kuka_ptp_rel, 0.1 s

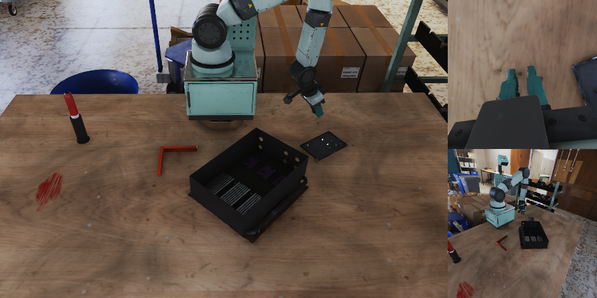R joints -82 53 -3 132 -30 -33 -1, 27 379 44, -16 42 -89, 93 36 0, 17. Camera 1176 1 897, -74 1 -67, 1 100 0

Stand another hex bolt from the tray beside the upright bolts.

PTP_REL {A1 0.79, A2 0.71, A3 -0.36, A4 0.49, A5 1.99, A6 -3.24, A7 0.08}
GRIP(20.1)
